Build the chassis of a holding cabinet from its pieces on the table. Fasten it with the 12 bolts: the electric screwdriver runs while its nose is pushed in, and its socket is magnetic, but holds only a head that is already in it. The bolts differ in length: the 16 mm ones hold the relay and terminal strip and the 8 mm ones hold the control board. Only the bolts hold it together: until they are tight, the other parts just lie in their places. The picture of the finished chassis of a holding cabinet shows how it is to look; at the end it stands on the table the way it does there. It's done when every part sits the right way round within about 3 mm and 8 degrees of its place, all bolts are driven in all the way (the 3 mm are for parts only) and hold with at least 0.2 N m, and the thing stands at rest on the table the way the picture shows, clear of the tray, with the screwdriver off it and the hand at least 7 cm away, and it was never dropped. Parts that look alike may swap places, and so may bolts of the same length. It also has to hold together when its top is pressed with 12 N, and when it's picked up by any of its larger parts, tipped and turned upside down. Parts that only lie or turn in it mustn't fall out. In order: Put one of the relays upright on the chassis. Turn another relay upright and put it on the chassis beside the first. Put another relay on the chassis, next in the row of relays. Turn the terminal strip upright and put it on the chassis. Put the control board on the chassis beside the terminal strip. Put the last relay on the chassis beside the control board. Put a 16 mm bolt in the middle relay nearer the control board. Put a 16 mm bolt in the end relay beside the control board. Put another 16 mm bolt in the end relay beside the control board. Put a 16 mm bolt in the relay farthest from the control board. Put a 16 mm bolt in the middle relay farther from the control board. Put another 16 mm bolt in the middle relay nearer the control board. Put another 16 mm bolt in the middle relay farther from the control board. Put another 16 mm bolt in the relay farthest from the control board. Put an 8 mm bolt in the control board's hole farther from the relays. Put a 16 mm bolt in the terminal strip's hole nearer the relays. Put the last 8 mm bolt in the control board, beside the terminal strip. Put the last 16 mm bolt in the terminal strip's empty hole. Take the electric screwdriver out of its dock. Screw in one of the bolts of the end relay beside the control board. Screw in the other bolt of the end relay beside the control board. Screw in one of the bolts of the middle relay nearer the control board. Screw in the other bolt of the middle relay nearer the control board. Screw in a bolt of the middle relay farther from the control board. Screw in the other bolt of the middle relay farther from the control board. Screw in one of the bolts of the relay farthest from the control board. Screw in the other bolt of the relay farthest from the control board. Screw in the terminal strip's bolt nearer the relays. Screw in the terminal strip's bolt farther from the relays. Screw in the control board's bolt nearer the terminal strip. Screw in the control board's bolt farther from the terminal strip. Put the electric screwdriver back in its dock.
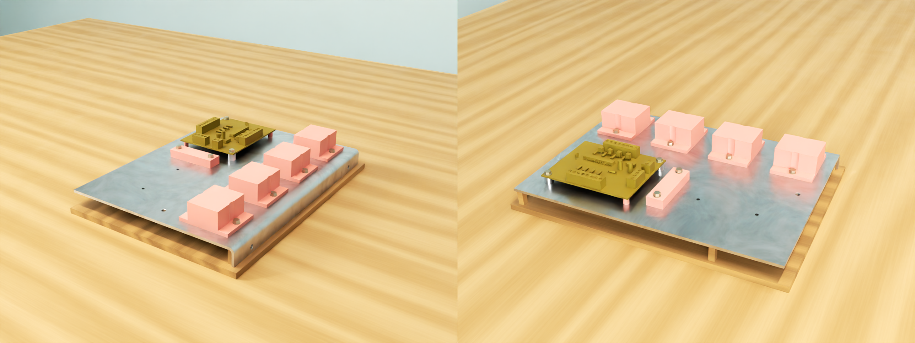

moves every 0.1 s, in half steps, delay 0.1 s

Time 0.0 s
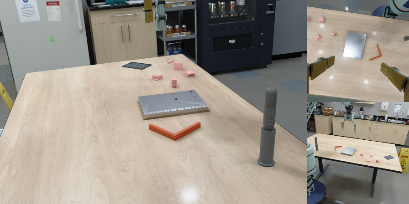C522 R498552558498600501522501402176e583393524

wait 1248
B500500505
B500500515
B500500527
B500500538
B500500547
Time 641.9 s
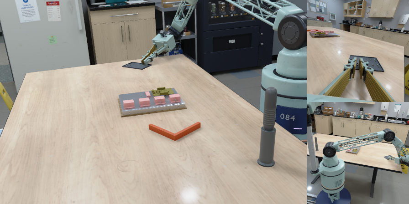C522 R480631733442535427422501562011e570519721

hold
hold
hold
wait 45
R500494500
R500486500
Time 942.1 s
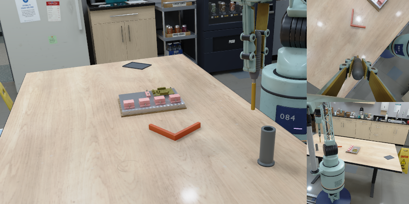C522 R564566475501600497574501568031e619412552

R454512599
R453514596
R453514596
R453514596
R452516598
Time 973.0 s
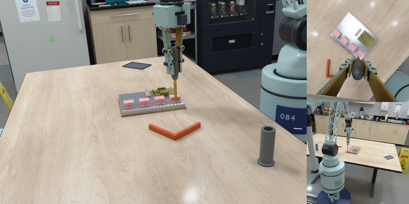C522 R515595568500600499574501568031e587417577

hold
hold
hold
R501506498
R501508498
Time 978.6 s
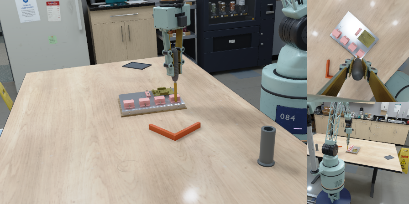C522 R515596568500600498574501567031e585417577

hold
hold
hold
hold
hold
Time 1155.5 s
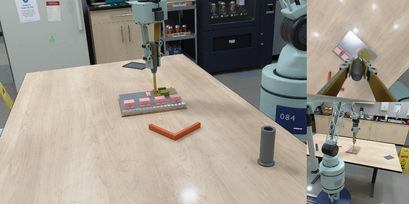C522 R495592585500600497572502570031e575422585

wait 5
R500500500
R499502502
R499504502
hold
R500502500
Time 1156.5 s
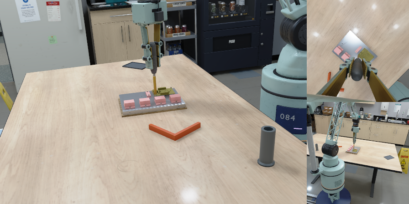C522 R495593586500600497572502570031e574422586

R498502499
hold
R497502498
hold
hold
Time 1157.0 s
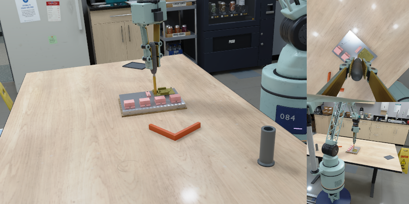C522 R494593585501600498572501570031e573422585

hold
hold
hold
hold
hold
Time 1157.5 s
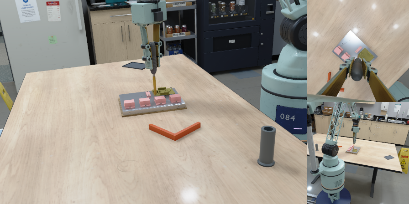C522 R494593585500600497572502570031e574422585

hold
hold
hold
hold
R497506501
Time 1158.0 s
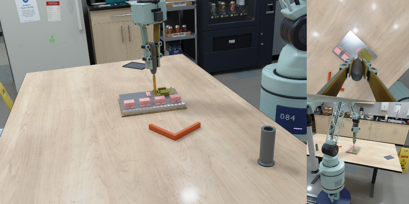C522 R494593585500600497572502570031e574422585

R497508501
R498508499
R500506500
R500506500
hold
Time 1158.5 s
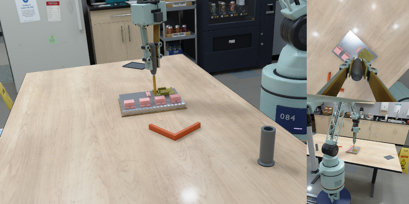C522 R494594585500600497572502570031e573422585

R498508499
hold
hold
hold
hold
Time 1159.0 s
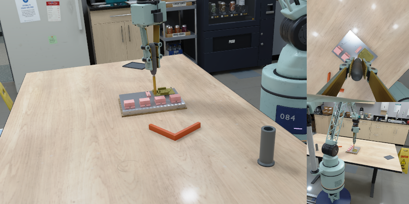C522 R494594585501600498572501570031e573423585

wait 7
R500508500
hold
hold
R500510500
hold
hold
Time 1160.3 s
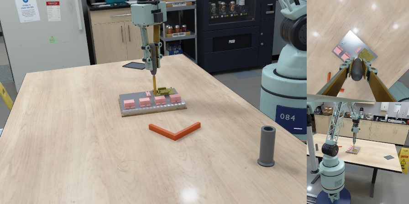C522 R494594585500600497572502570031e573423585

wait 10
R498506499
R498502499501496503500
R500498500501494503500
R500496500
R499492502
R499486502
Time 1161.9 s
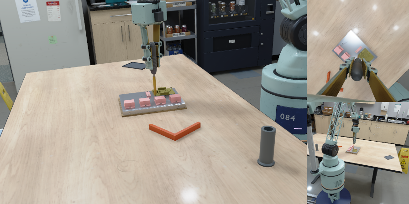C522 R494593585500600498570502572031e574422585

R500474500500500500500
R500466500
R500466500
R500470500
R501480498
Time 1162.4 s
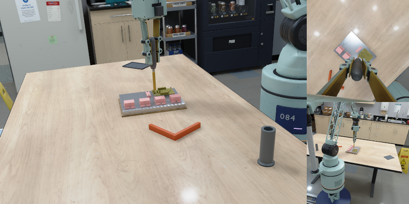C522 R494587585499600498570502572031e578420585

R502496497500502500500
R502512497500504500500
R503524495
R504526498500502500500
R503518499500502500500
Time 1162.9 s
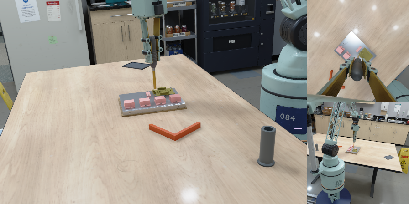C522 R495587584499600498571502570031e578420585

R502508501
R500504500
hold
hold
hold
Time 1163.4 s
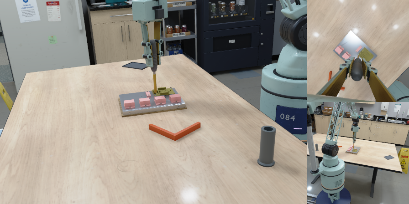C522 R495590584499600498572502570031e576421585

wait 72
R499502502
R498506503
R495508504
R496508502
R499506502
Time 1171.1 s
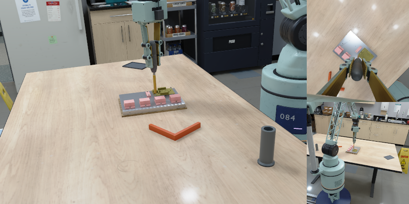C522 R494592585500600498572502570031e575422585

R500504500
hold
hold
hold
hold
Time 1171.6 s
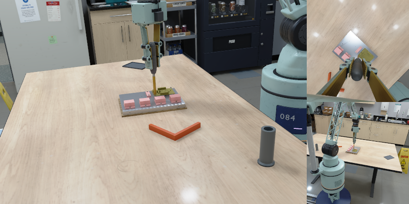C522 R494593585500600498572502570031e574422585

hold
hold
hold
hold
hold
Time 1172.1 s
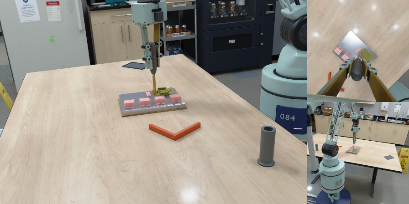C522 R494593585499600498572502570031e574422585

hold
hold
R500502500
R500508500
R500512500
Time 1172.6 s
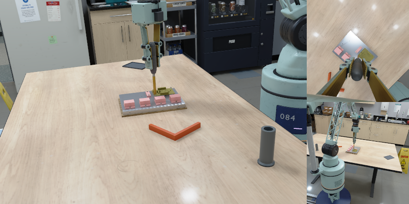C522 R494593585499600498572502570031e574422585

R501514498
R501512498
hold
R502508501
R502508501
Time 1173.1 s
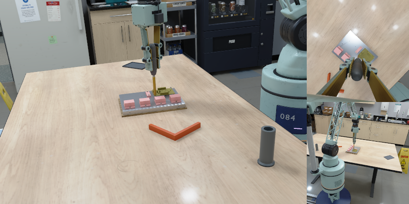C522 R494594585499600498572502570031e573422585

hold
R500510500
hold
hold
R503510499
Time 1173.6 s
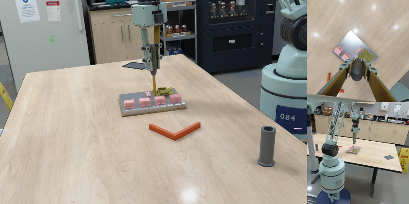C522 R494595585499600498572502570031e573423585

hold
R501510498
R500510500
hold
R502512501
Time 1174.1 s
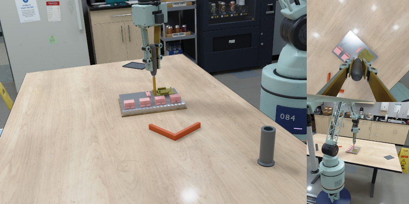C522 R494595585499600498572502570031e573423585

hold
R501510498
hold
hold
R500512500
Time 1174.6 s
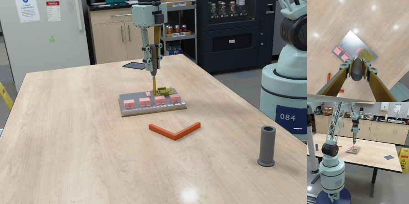C522 R494595585499600498572502570031e573423585

hold
hold
hold
hold
hold
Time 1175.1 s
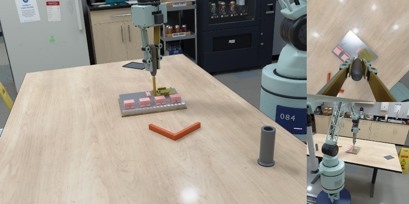C522 R494595585499600498571502570031e572423585

hold
hold
hold
hold
hold
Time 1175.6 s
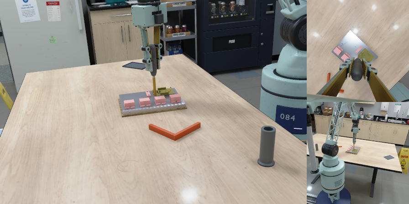C522 R494595585499600498572502570031e573423585

hold
hold
hold
hold
hold
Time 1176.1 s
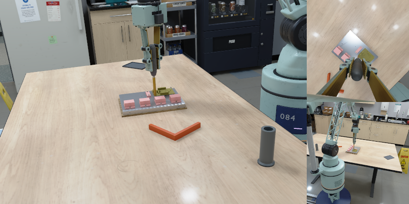C522 R494595585499600498572502570031e573423585

hold
hold
hold
hold
hold
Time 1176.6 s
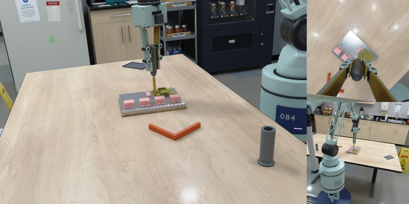C522 R494595585499600498572502570031e573423585

hold
hold
hold
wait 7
R501504498498498499500
R501500498498494499500
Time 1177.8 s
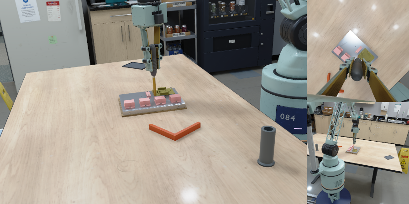C522 R494595585499600498572502570031e573423585

R501496498
R503494499
R502488501
R502478501
R500468500
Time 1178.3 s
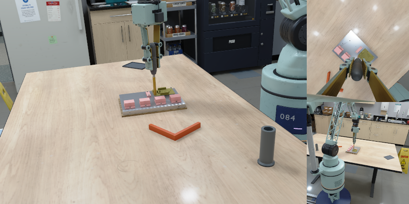C522 R494593585500600498570502572031e574422585

R501464498
R501468498
R500474500
R505486508
R514494516
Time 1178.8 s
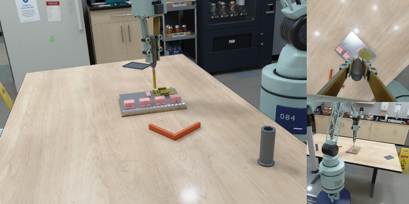C522 R495586585500600497570502572031e579420585

R528500530500502500500
R543500544
R556500557502502501500
R560500562502502501500
R558506558501504498500
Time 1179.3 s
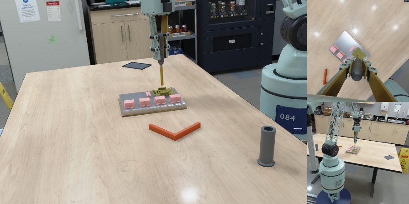C522 R504586595498600497571503571031e585417589

R548514547
R530518528
R511518509
R500512500
hold
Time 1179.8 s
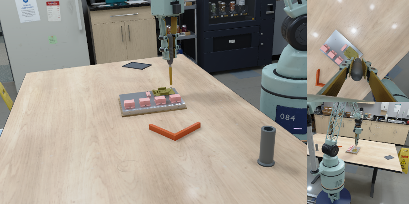C522 R513590603499600497572503570031e590416593

R500498500
hold
hold
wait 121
R500502500
R499506502
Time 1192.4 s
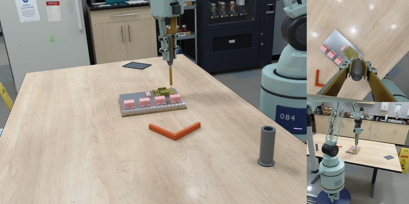C522 R512590603500600497572502570031e588416593

R498508503
R500508504
hold
R500502500
hold
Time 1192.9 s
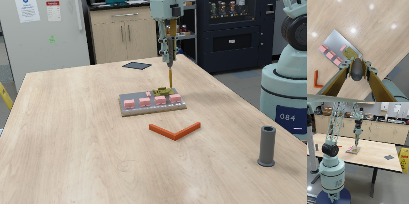C522 R512592604500600497572502570031e587417594

hold
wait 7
R500500500
R500502500
R500504500
hold
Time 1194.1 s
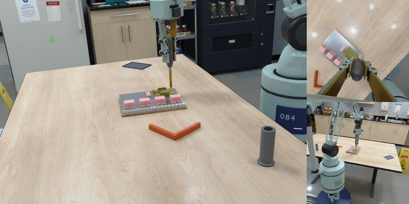C522 R512593604499600497572502570031e586417594

R499502502
hold
hold
R500502500
hold
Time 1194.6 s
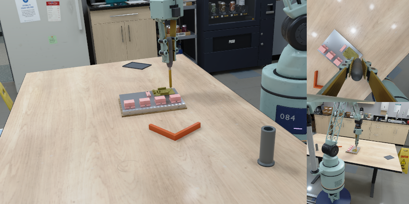C522 R512593604499600497572502570031e586417594

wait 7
R500504500
R500506500
R500508500
hold
R500506500
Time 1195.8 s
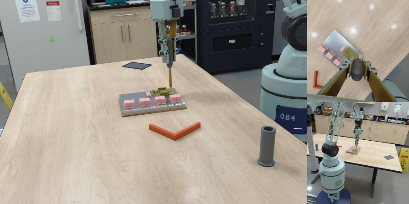C522 R512593604499600497572502570031e586417594

R500508500
hold
hold
hold
hold
